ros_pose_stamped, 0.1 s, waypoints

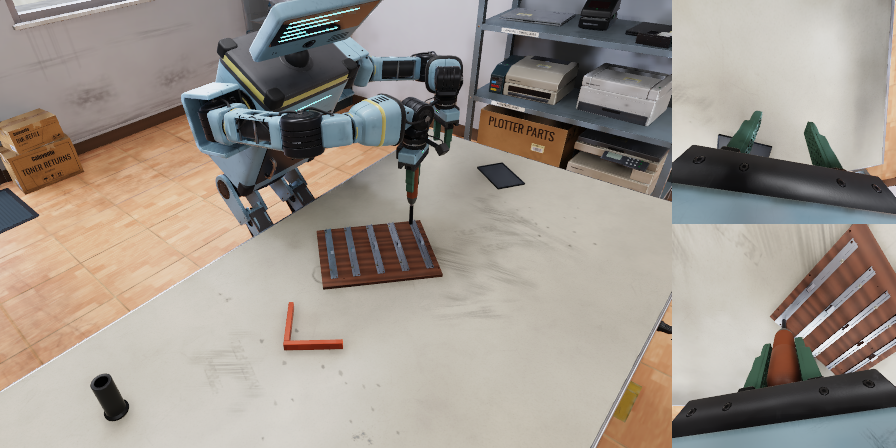R 516 36 146, 0 0 -100, 25 -97 0, 31. L 424 330 133, -1 0 -100, -86 51 1, 60. Base. Camera 1162 -928 851, -57 58 -59, 74 67 -5
right_pose: {position: {x: 0.5164, y: 0.0362, z: 0.1462}, orientation: {x: -0.992, y: -0.127, z: 0.000, w: 0.001}}
right_gripper: {position: 0.0306}
left_pose: {position: {x: 0.4240, y: 0.3304, z: 0.1331}, orientation: {x: 0.496, y: -0.868, z: -0.001, w: 0.004}}
left_gripper: {position: 0.0598}
base: {forward: 0.0000, left: 0.0000, turn_left: 0.000}

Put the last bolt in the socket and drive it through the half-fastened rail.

right_pose: {position: {x: 0.5164, y: 0.0362, z: 0.1405}, orientation: {x: -0.992, y: -0.128, z: 0.007, w: 0.004}}
right_gripper: {position: 0.0000}
left_pose: {position: {x: 0.4250, y: 0.3302, z: 0.1331}, orientation: {x: 0.496, y: -0.868, z: 0.000, w: 0.002}}
left_gripper: {position: 0.0592}
base: {forward: 0.0002, left: 0.0000, turn_left: 0.000}
